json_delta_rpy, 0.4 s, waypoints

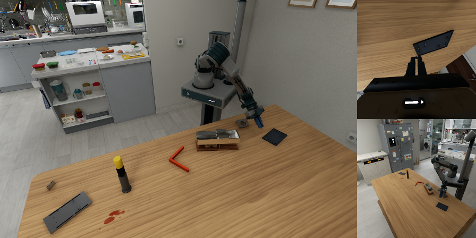R 168 475 86, 10 61 -78, -90 40 19, 6. Base. Camera 1204 577 811, -66 -47 -59, -57 82 -2

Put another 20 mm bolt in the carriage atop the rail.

{"arm": {"position": {"x": 78.7, "y": -59.3, "z": 30.5}, "rotation": {"roll": -23.1, "pitch": 14.8, "yaw": -10.4}, "grip": 0.00}}
